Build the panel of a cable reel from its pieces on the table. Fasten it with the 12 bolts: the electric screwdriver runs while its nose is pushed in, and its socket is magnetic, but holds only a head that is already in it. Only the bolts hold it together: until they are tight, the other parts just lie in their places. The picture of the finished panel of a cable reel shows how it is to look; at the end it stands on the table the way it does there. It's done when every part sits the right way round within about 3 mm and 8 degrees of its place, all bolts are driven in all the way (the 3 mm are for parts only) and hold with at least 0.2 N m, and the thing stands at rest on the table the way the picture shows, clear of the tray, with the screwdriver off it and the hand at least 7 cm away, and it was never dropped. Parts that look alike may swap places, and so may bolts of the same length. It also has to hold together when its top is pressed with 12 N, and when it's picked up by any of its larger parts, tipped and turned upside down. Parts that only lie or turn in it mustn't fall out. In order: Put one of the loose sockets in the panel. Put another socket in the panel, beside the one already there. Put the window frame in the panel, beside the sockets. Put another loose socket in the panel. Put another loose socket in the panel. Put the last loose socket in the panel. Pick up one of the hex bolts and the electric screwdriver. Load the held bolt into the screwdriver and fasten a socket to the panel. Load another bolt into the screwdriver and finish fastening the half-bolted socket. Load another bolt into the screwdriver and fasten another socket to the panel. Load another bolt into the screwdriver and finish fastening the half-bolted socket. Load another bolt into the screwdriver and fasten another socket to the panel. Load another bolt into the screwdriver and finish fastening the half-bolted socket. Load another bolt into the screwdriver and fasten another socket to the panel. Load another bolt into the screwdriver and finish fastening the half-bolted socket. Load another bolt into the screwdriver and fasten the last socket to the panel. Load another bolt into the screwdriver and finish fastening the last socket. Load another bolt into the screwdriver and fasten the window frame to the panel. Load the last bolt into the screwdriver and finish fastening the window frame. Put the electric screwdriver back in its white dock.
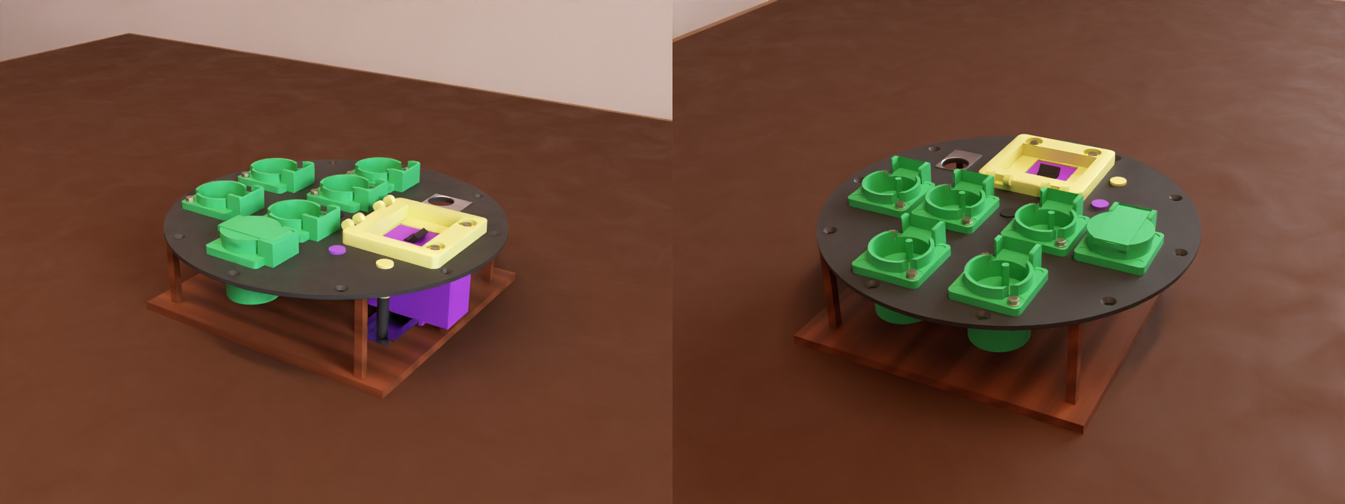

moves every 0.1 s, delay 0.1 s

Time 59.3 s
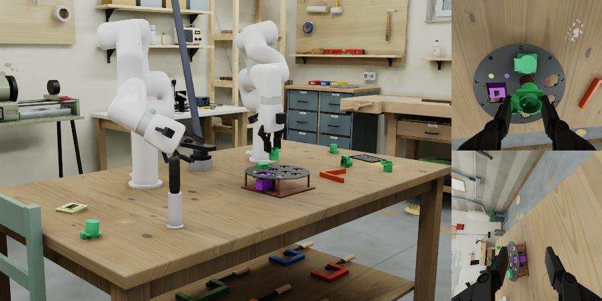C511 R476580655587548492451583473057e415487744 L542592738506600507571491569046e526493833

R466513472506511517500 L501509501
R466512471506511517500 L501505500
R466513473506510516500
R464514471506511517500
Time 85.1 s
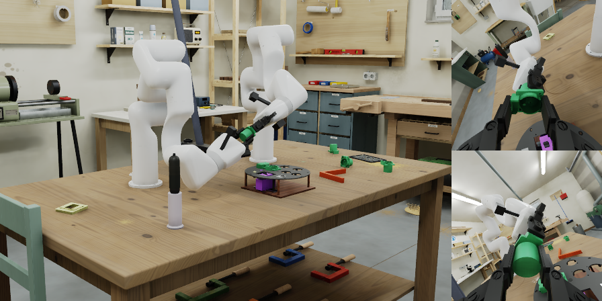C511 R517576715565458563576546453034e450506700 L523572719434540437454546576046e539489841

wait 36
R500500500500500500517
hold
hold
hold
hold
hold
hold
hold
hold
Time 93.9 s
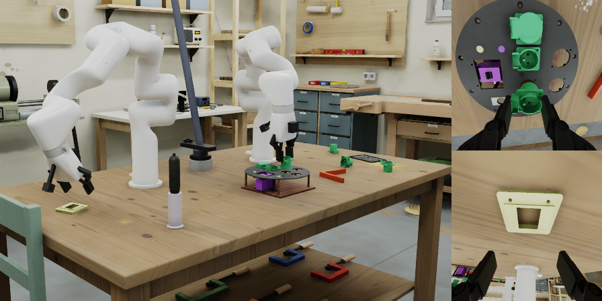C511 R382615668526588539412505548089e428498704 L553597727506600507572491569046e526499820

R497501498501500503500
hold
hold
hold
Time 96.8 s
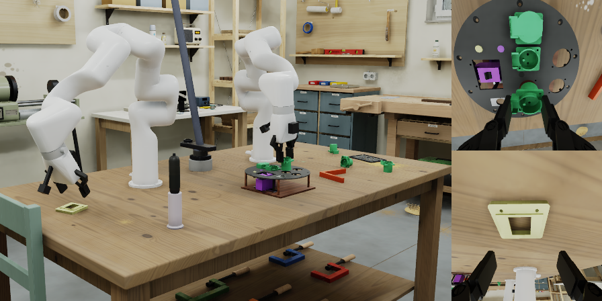C511 R380616667522588541413499549089e429499702 L553598727506600507572491569046e526500820

L500505500
L500504500
L500502499
L499501499
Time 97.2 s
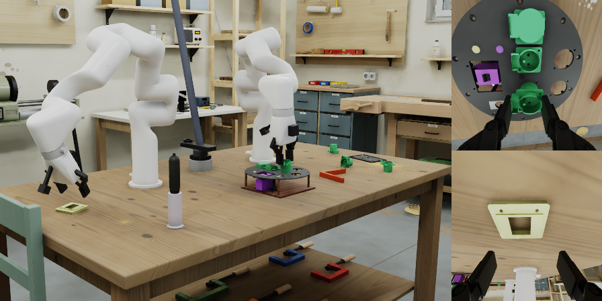C511 R380616667522588541413499549089e429499702 L553600727506600507572491569046e526500819

L498501498
hold
L499500499499500501500
L499500499497500502500
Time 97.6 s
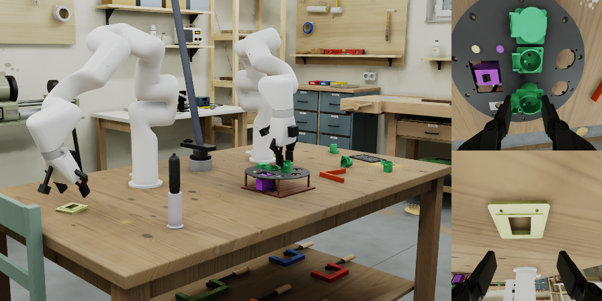C511 R380616667522588541413499549089e429499702 L553601726506600508572490569046e526501819

L500501500497500503500
L500502500497501503500
L500502501497501503500
L501502501496500503500
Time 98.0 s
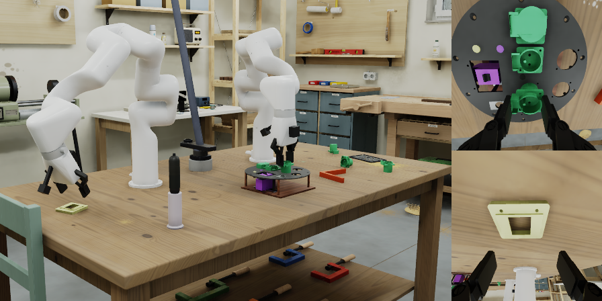C511 R380616667522588541413499549089e429499702 L553601727503600505572495569046e527499820

L501503501
L501504501498500502500
L501504500
L501505500
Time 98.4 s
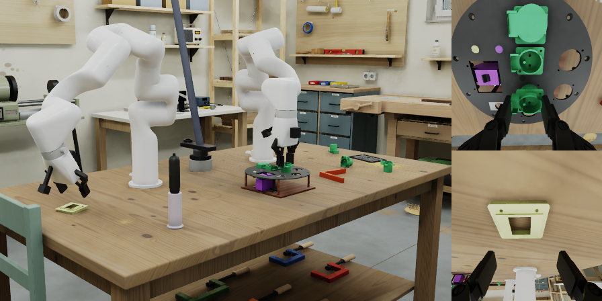C511 R380616667522588541413499549089e429499702 L553602727500600501572500569046e529498821

L500506500
L500505500
L500505500
L500505500
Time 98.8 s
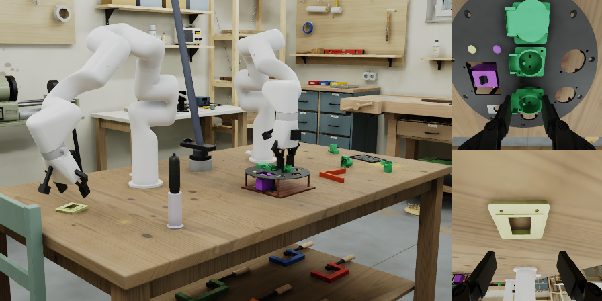C511 R380616667522588541413499549089e429499702 L554605727499600500572500569046e529499820

L500505500
L500505500e495503497
L500505500
L500504500
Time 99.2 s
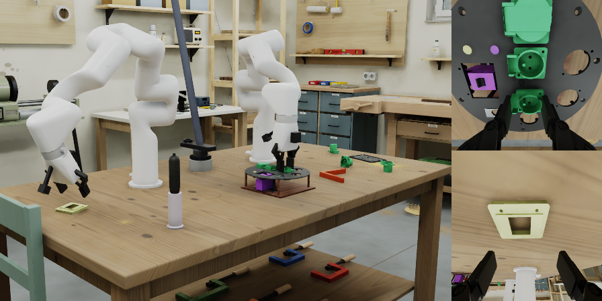C511 R380616667522588541413499549089e429499702 L554607727499600500572500569046e528500819

L500502500
L500502500
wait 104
L500502501500500500514
L500502501500500500506
hold
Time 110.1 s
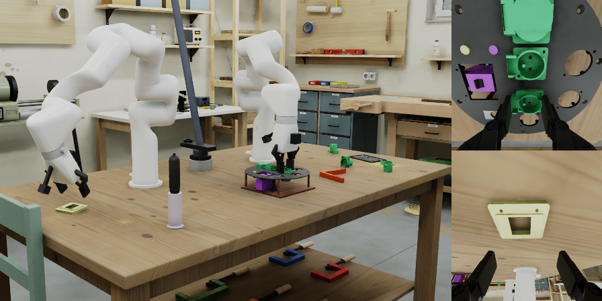C511 R380616667522588541413499549089e429499702 L554608727499600500572500569046e527500819

hold
hold
hold
hold
hold
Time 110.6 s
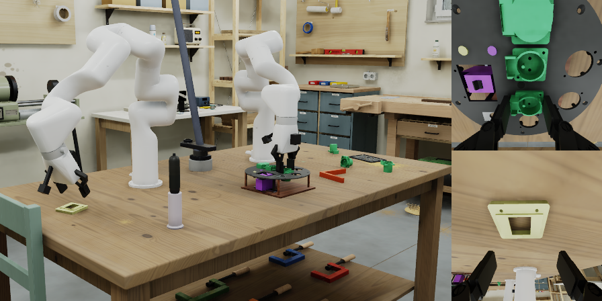C511 R380616667522588541413499549089e429499702 L554608727499600500572500569052e527500819

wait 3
L500499499
L500498499
R501500500 L500495499
L500491500
L501486500
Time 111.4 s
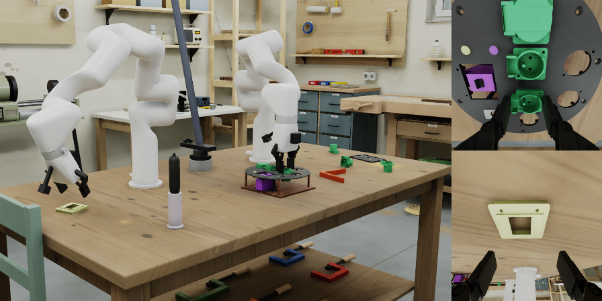C511 R380616667522588541413499549089e429499702 L553607727499600500572500569052e527500819

L501483501
L500480501
L499481500
L499486500
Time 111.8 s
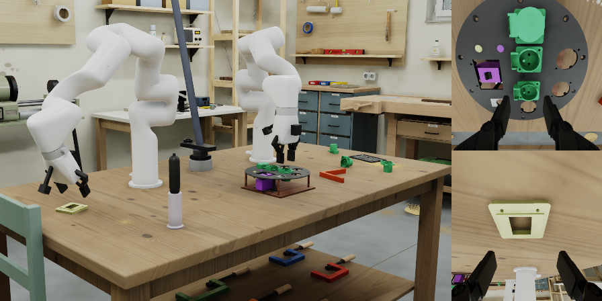C511 R380616667522588541413499549089e429499702 L554599727499600500572500569052e529498822

L500490499
hold
L500498500
hold
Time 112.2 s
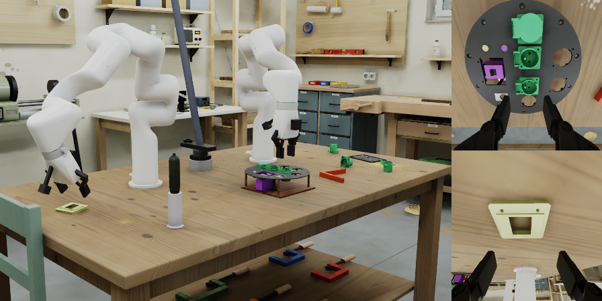C511 R380616667522588541413499549089e429499702 L554595727499600500572500569052e530496824

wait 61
R500500499
R502504499
R503509499
R504514500500499500500
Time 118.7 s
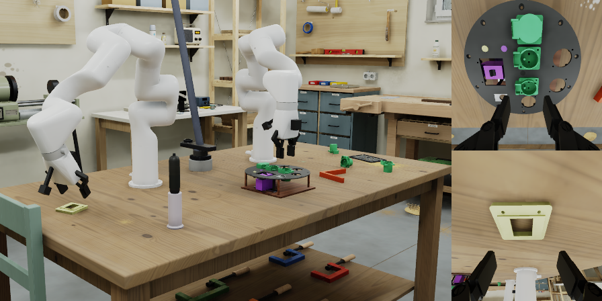C511 R380616667522589541413499549089e429499702 L553595727499600500572500569052e530496824

R504517500
R504516500
R501512500
R499507500
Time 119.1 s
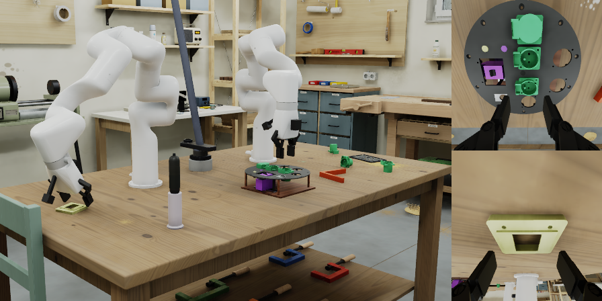C511 R382623667522588541412499548089e430502698 L553595727499600500572500569052e530496824

R500505500
hold
R500500500
R500499500500500500460
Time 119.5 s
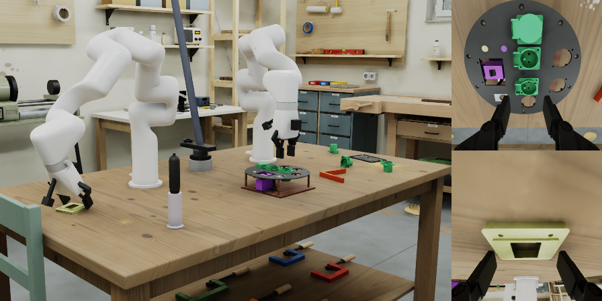C511 R382625667522588541412499548089e430503697 L553595727499600500572500569052e530496824

R500500500500500500460
R500500500500500500460
R500500500500500500460
R500500500500500500460
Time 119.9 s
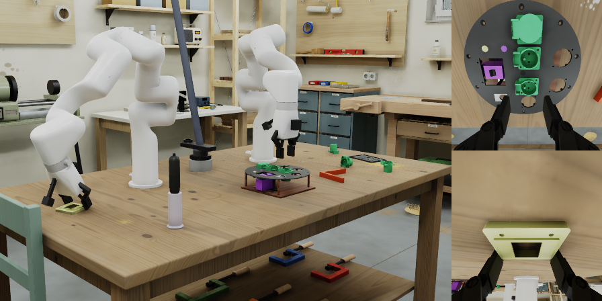C511 R382625667522588541412499548073e430503697 L553595727499600500572500569052e530496824

R500500500500500500490
R500500500500500500490
R500500500500500500490
hold
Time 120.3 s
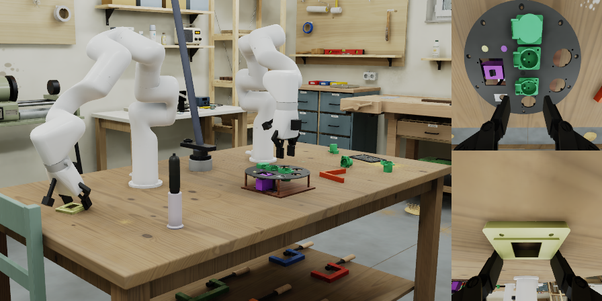C511 R382625667522588541412499548073e430503697 L553595727499600500572500569052e530496824

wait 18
R500498500 L499499500500499501500
R500495500 L498499499500496502500
R502490500499500499500 L497496499501493503500
R505485501499499498500 L495494500502490504537
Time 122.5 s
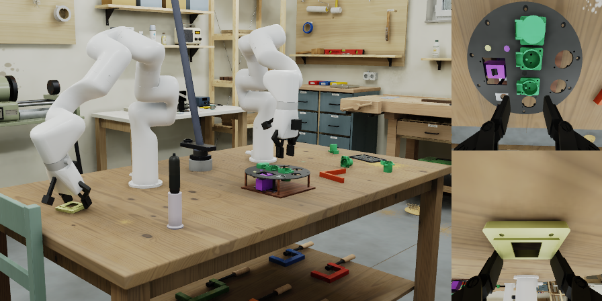C511 R382624667522588541412500548073e430502698 L553595727498600500569501572052e530496824

R510482503498498495500 L493491500502486506500
R517482507497497491500 L491490500502483508500
R525483511495495487500 L491489499502481509500e501500500
R533485513494494483500 L490488499503479510500
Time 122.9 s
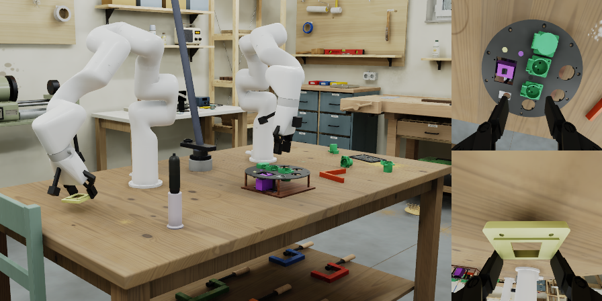C511 R388616669529588538411510545073e428497705 L550591727488599502552505586062e531496824

R539488515493493481500 L490488499503479510500
R541489515492493479500 L491488498503480510500
R542489516491492478500 L490488497502480510500
R543489516491492478500 L490489498502479510500
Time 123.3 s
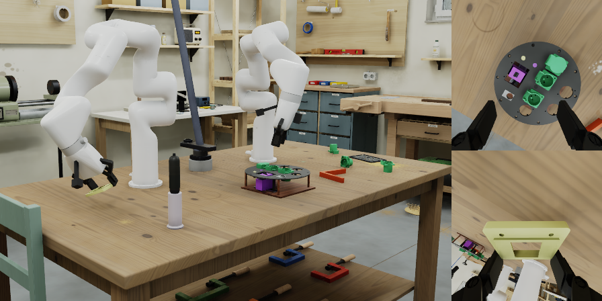C511 R405611675549580533414540532073e424491717 L545586726473596500522506597089e532496824

R543488516491492478500 L490489499503479510500
R544488517492492478500 L490488498503479510500
R541488516492493478500 L490489498502480510500e502496508
R541489516492492478500 L490489499502480510500
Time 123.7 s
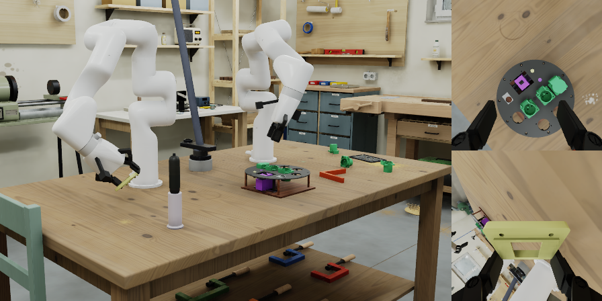C511 R423606682569566531428568515073e421489725 L541581725461592493490503599089e534494827

R541489516491492478500 L490488499503479510500
R542488517491492478500 L490488498503479510500
R540488516492493479500 L491488497502480509500
R540488516492493478500 L490488498502480509500
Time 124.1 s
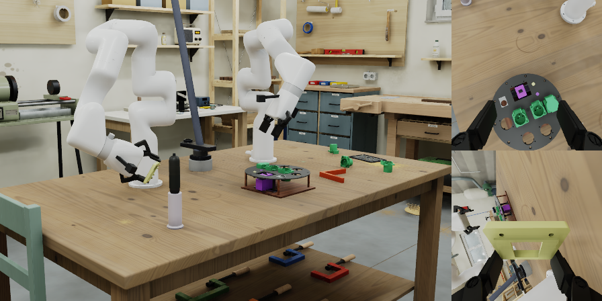C511 R441601689583545532453588496073e421489726 L537576725451586483460495591089e536492832

R541488517492492478500 L490487499502480510500
R541488518491492478500 L491488499502479510500
R541489518491493478500 L491488499502479509500
R541489519492493478500 L490488499503479510500
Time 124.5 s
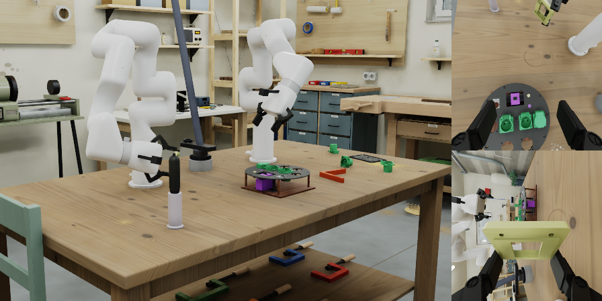C511 R459596697589522539485597480073e424490721 L533571724447579470435484574089e540489839

R541489519492492479500 L491488498503480510500
R542489519492492478500 L491489498502480509500
R541489519492492478500 L491490499502482508500
R539489517492493479500e525513481 L494491498502485506500
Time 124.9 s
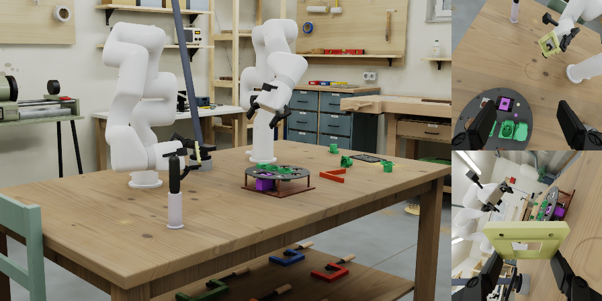C511 R477591705587498549520593468073e431494712 L529566723447573457419471551089e545488847

R539490517492493479500 L495493498501489505500
R541491518491492478500 L496496499500493503500
R540491517491492479500 L499498500500496502500
R540490517492492479500
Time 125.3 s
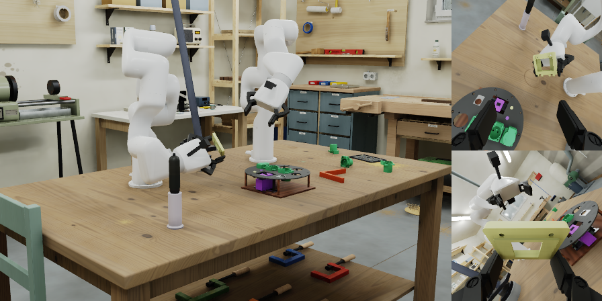C511 R495586712577479560551576461073e441499705 L527563723449571451415465538089e548487851

R538490516492493479500
R539490517492492479500 L500501500
R534491515493493482500
R530492514494494484500
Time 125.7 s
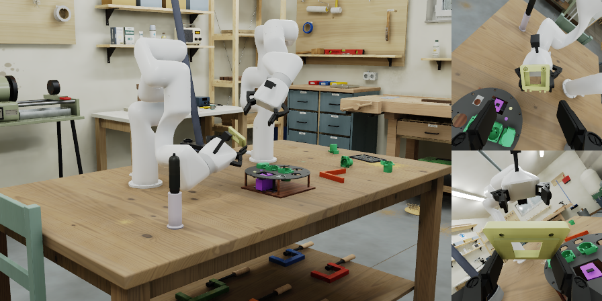C511 R511582719560466572576551461073e451505702 L527563723449570450414464537089e548487851

R521494510495497489500
R514495507497498493500
R508497503498499496500
hold
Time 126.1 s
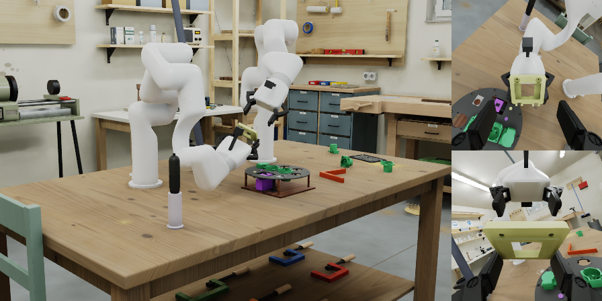C511 R520579723550462577585536462073e456508701 L527563723449570451414464538089e548487851

hold
hold
R500500500
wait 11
L499501500
L497504498
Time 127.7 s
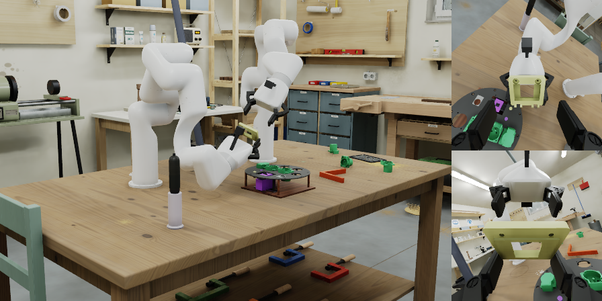C511 R520579723550462578585536462073e457509701 L527563723449570451414464538089e548487851

L495508496
L492511494
L491513492499500500500
L490513492
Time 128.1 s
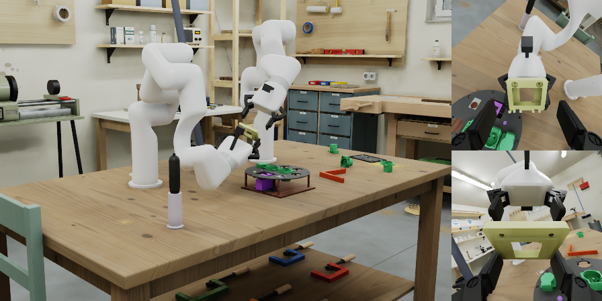C511 R520579723550462578585536462073e457509701 L524567721449570451415464538089e545487848

L492511492
L493509493
L494508495
L497505497
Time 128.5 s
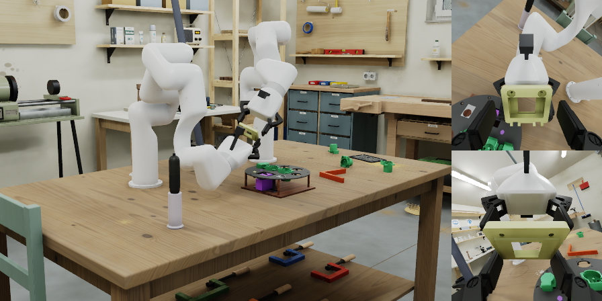C511 R520579723550462578585536462073e457509701 L521571718449570450415464538089e540488843

L499503499
hold
L500500500
L500500500500500500460
L500500500500500500460
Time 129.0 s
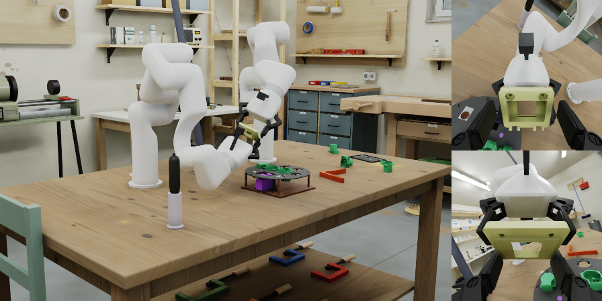C511 R520579723550462578585536462073e457509701 L520572717449570450415465538089e539489842

L500500500500500500460
L500500500500500500460
L500500500500500500490
L500500500500500500490
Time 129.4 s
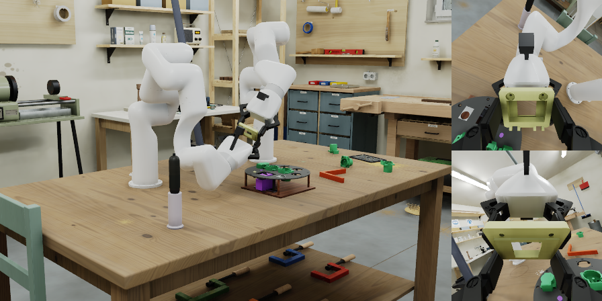C511 R520579723550462578585536462073e457509701 L520572717449570450415465538073e539489842

L500500500500500500490
hold
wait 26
R500500500500500500516
hold
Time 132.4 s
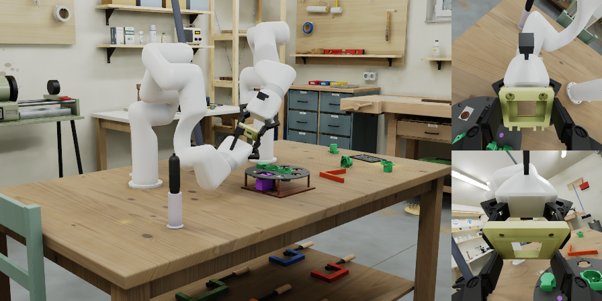C511 R520579723550462578585536462073e457509701 L520572717449570450415465538073e539489842

hold
hold
hold
hold
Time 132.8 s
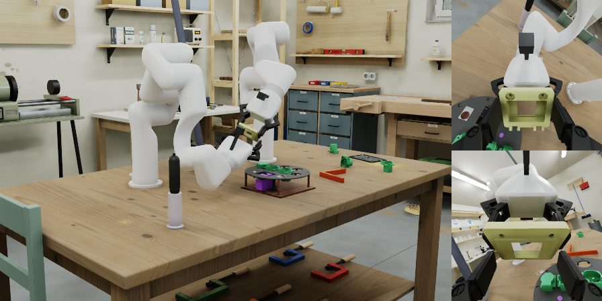C511 R520579723550462578585536462089e457509701 L520573717449570450415465538073e539489842

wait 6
R500500498
R498501496
R495503493 L501499500
R493506490 L502498502
R492507487 L503497503
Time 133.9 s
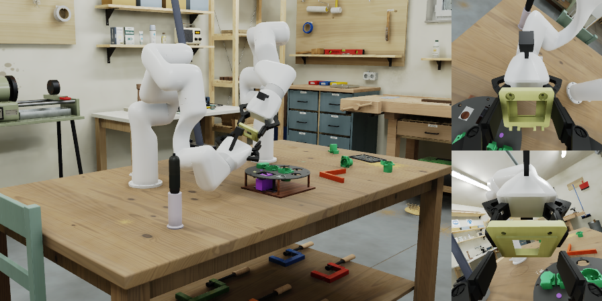C511 R519580722550462578585536462089e456509700 L520573717449570450415465538073e539489842

R490507484499499500500 L505497504501501499500
R489506482496499502500 L506499504503503496500
R488503481492500504500 L508503503504505493500
R488500482488499506500 L508509503506507491500
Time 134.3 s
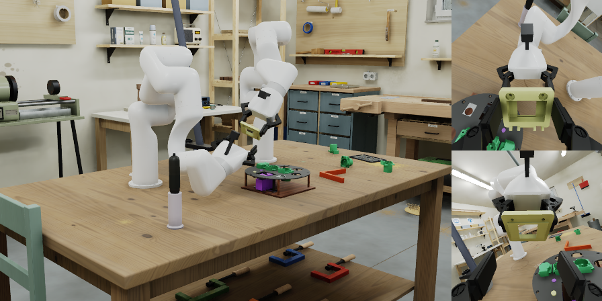C511 R515583715550464579585536462089e455511697 L522571719450572452414466539073e541488843

R489497483483499509500 L509516502508509489500
R489494484479498511500 L509519501509510486500e482506481
R489492485477498512500 L508521501510511485500
R489492484475498513500 L508522500510512485500
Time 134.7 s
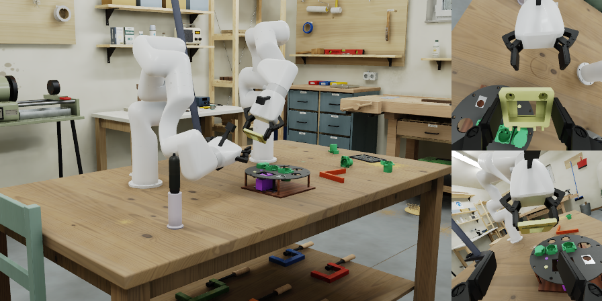C511 R510582708552490585581537455089e449502705 L526578720458584466415476547073e536490838

R489492482474498513500 L510523500510511485500
R489492484474498514500 L509523501510511485500
R488491483473498514500 L509522500509511484500
R488491483474498513500 L509522499509511485500
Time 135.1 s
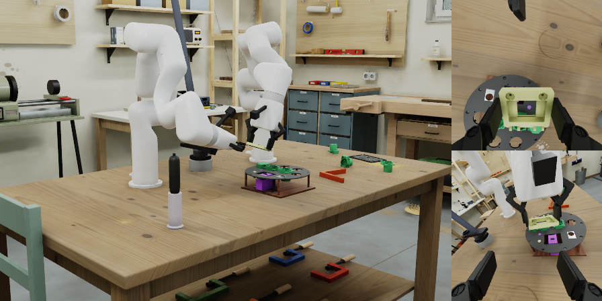C511 R505579700548531582575533443089e439491721 L530587720474595486420487558073e528495828

R488491482474498513500 L507523499509511486500e480518478
R488491483475498514500 L506522499507509488500
R489491483474498514500 L505522499505507490500
R489491482474498513500 L503521500504504493500
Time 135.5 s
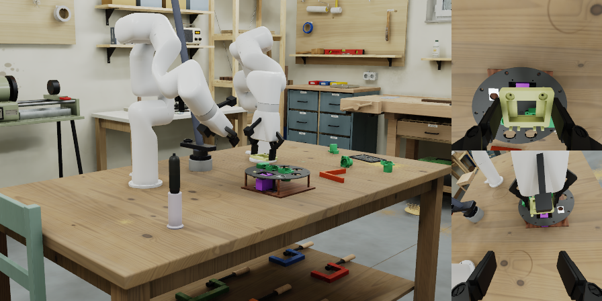C511 R499575693536567564571524434089e428487735 L533597719493600500428495569073e520502819

R488490483474498514500 L500518500
R488490483475498514500 L500514500501501499500
R488491483475498514500 L502509500
R489492484477498513500 L500506501
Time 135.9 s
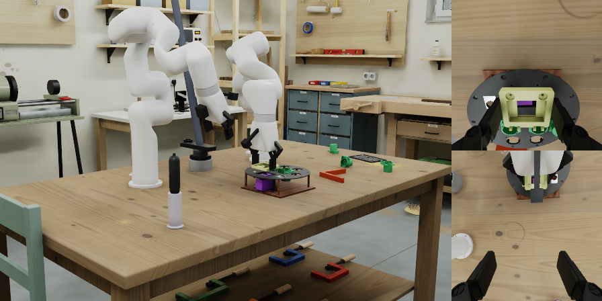C511 R494570684520592534569512429089e420487746 L534605719500600505431496572073e517506815

R490493487480498511500 L500503500
R491495490484498509500
R495495493489499507500
R497497496493499505500
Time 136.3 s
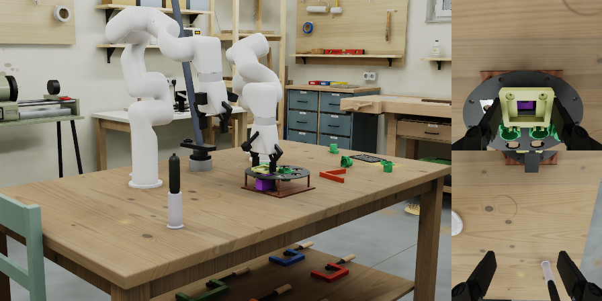C511 R490567678504600506570501428089e416488753 L534607720500600505431496572073e517507815

hold
hold
R500501501500500500500
hold
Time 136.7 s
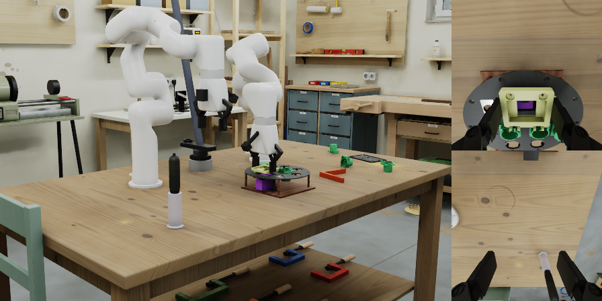C511 R489566677500600500570500429089e416488754 L534607720500600505431496572073e517507815

hold
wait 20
L500501500
L501503499
L501505499
